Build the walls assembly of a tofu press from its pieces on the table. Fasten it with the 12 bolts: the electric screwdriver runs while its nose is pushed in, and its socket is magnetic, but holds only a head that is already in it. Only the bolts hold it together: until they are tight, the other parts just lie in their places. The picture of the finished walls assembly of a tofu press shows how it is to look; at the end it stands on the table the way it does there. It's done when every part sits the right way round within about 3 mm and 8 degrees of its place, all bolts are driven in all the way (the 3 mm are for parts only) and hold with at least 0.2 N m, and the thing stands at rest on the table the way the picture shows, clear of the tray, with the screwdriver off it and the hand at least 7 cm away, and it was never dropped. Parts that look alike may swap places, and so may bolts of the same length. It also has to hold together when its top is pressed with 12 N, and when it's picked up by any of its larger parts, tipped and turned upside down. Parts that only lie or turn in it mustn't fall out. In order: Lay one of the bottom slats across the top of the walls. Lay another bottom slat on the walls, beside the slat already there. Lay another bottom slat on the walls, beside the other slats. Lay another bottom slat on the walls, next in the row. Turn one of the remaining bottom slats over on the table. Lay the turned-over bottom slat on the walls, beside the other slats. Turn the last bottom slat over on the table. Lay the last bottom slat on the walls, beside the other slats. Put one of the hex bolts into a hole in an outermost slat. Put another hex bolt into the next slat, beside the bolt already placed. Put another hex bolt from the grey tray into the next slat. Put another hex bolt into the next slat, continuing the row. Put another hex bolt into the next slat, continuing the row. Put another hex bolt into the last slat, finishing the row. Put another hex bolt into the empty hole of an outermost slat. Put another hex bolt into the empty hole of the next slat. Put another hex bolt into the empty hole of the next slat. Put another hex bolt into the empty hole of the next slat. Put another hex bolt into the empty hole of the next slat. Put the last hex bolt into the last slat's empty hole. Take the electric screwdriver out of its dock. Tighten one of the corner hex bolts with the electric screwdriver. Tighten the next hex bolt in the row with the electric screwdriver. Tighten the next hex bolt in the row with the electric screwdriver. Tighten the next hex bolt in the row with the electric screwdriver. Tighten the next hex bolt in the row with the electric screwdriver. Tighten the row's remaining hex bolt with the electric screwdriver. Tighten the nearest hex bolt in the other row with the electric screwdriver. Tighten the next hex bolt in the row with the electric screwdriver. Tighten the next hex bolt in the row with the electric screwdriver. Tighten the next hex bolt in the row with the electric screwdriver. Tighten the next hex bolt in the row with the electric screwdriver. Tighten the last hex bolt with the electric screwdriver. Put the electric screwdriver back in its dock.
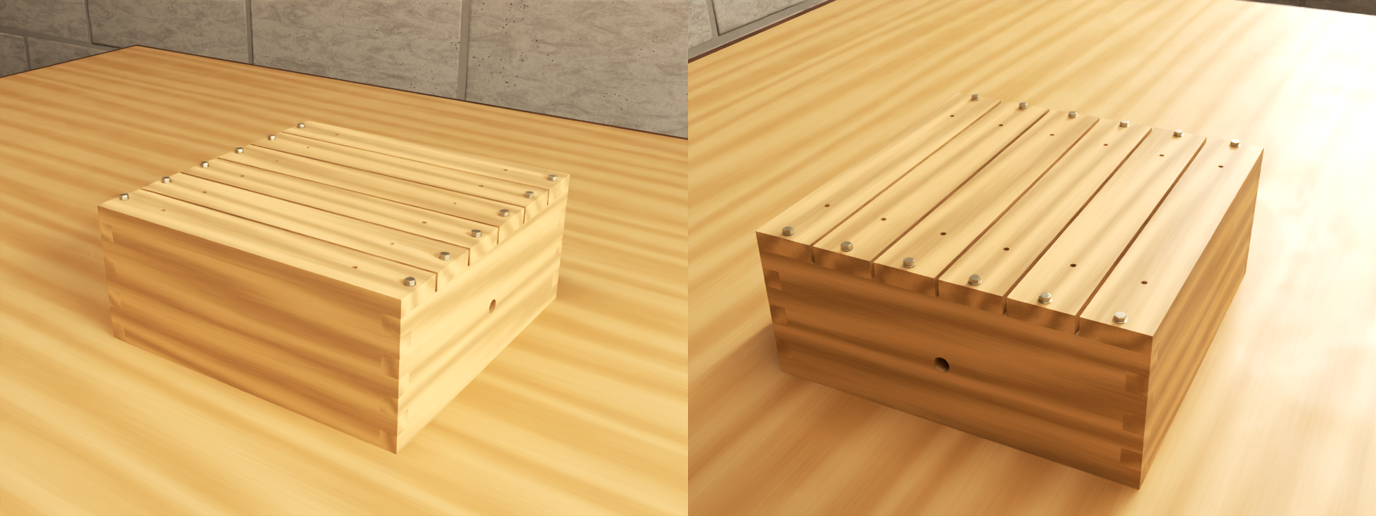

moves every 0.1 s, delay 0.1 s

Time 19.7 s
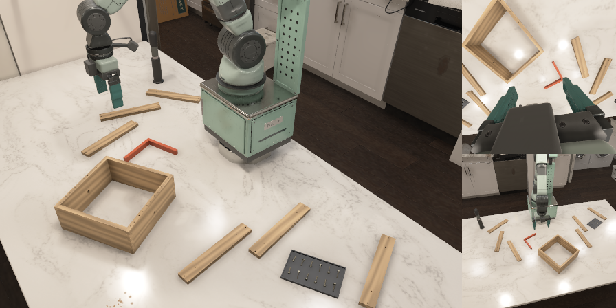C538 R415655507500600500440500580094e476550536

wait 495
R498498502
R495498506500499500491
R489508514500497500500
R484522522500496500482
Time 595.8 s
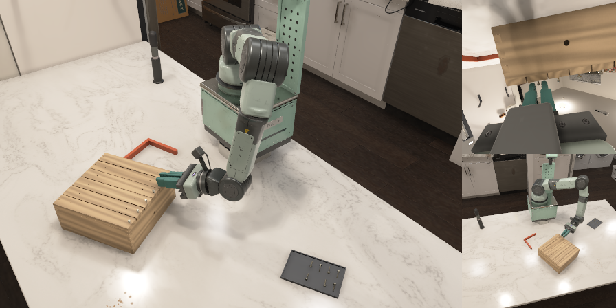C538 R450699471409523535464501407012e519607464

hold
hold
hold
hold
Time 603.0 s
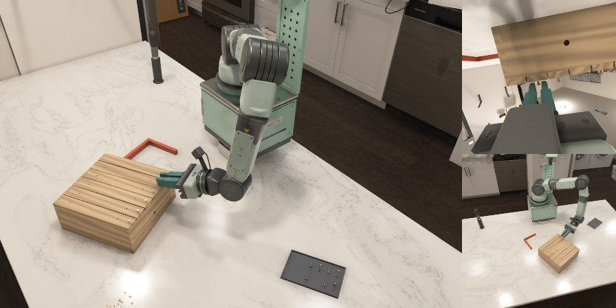C538 R450699471409523535464501407012e519607464

hold
hold
hold
hold
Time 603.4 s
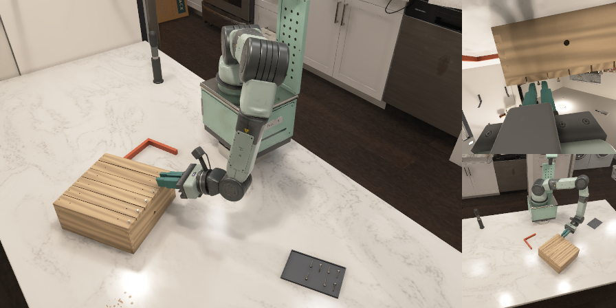C538 R450699471409523535464501407012e519607464

hold
hold
hold
hold
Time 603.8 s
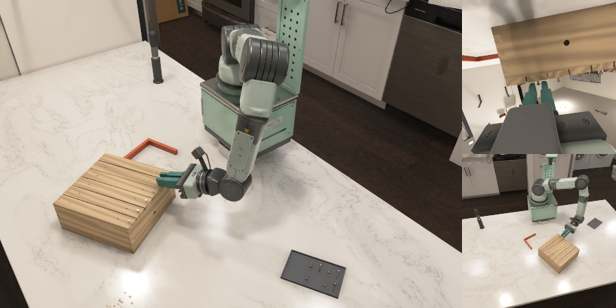C538 R450699471409523535464501407012e519607464

hold
hold
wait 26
R500499499499500500500
R501494497498500499500
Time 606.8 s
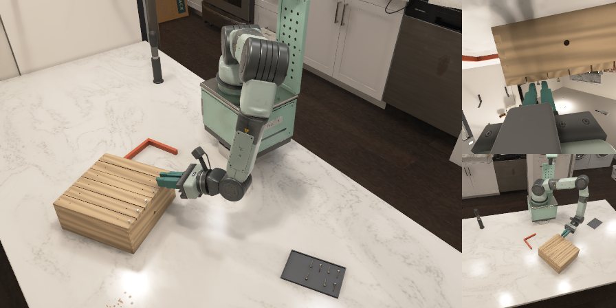C538 R450699471409523535464501407012e519607464

R503491494495499499500
R506492489491499499500
R509496485487499498500
R513499481484499497500
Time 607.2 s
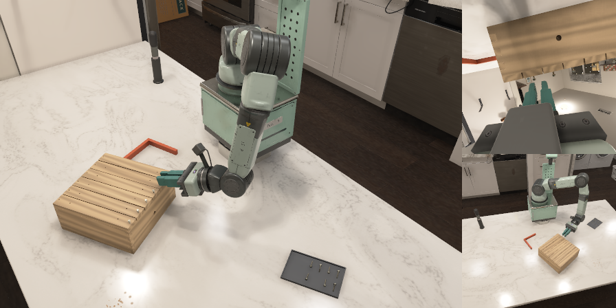C538 R451696468409527532465494406012e520602466

R516500479482499496500
R517501478481499496500
R517502478481500495500
R518502478481500494500
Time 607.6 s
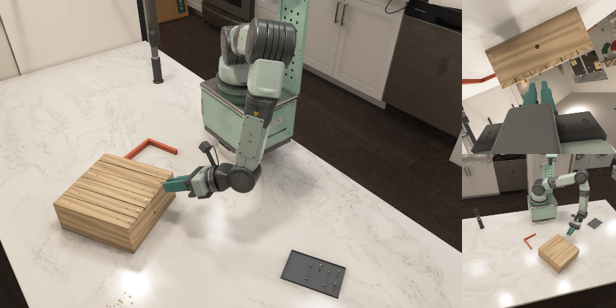C538 R458696458411539521465469411012e523595469

R519501478482501494500
R521501479483502493500
R523501479483502492500
R524501480483502492500
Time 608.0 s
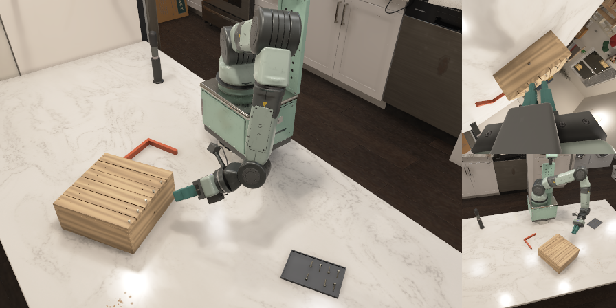C538 R466697449415552511460450423012e525590472

R525502480483503492500
R526502480484504491500
R527502481484505490500
R528501481485505490500
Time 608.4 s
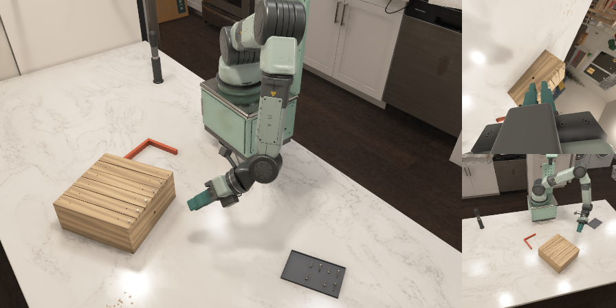C538 R476698441421562502451439437012e527587474

R528502481486505489500
R529502482486506489500
R530502482486507488500
R532502483487507487500
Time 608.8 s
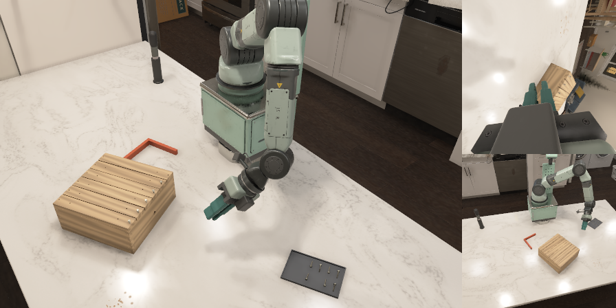C538 R489698432433573492435436458012e529584477

R533503484488508487500
R535505485489508487500
R536507486490509487504
R536510487492509486500
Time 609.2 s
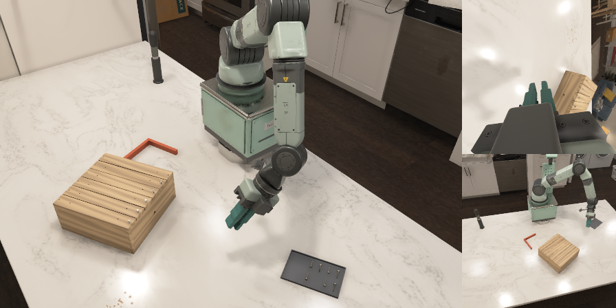C538 R502700426444582486422443476012e529583478

R538512488492510486500
R538512490493511486500
R540513492494511486497
R541515492495511485500
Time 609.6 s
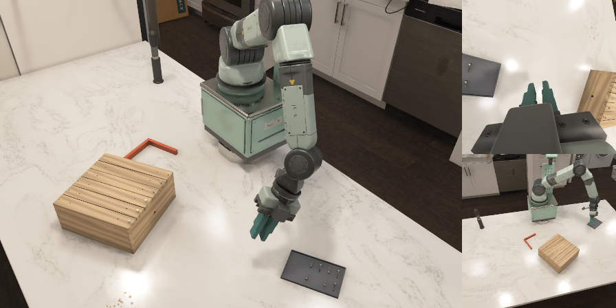C538 R518704420459590483410458495016e530585477

R543518493497511485500
R542521495498512485500
R543523497499513486500
R544522497500513486500
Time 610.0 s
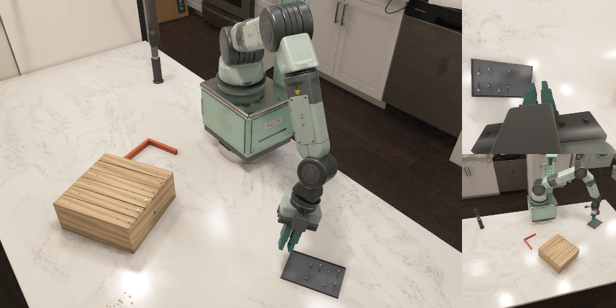C538 R536712417476596483403478513013e531591473

R543521498501512487500
R537519500502511489500
R530517502502508491500
R519515502501505494500
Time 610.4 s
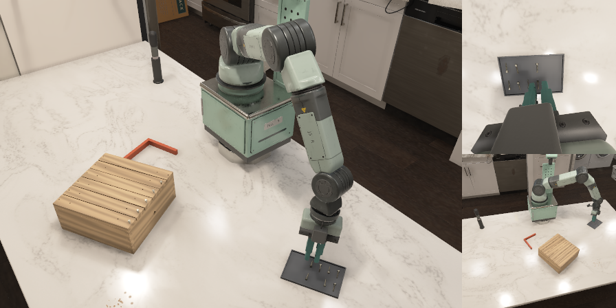C538 R553720416491599487405495530013e533600469

R509511501500502497500
R502506501
hold
hold
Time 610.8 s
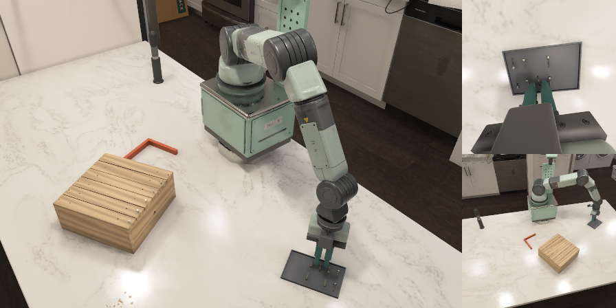C538 R558725417496599488406500535013e534604468

hold
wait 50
R500501499
R500504498
R500505499
